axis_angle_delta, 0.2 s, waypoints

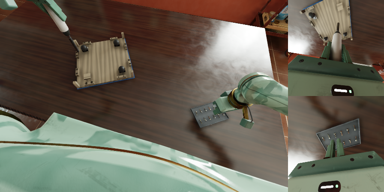R 398 -239 808, 0 1 -100, -47 88 1, 8. L 462 426 1065, 31 1 -95, 0 100 0, 30. Base. Camera 136 18 1326, 42 13 -90, 29 -96 0

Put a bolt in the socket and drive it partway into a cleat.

right position: -0.1 0.0 -0.1; rotation: 0.00 0.06 1.00 0.5; gripper: 0.9
left position: 1.5 -2.1 0.1; rotation: -0.55 -0.68 -0.49 0.2; gripper: 0.0
base: 0.0 0.0 0.0
